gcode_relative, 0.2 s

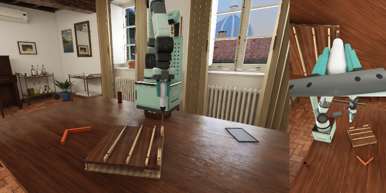R 273 186 233, -2 -1 -100, -62 79 1, 34. Camera 928 534 406, -80 -55 -24, -57 82 -1

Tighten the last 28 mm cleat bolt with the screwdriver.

G91 G1 X-0.1 Y-0.3 Z2.5 A0.0 B0.0 C0.0 S0.1
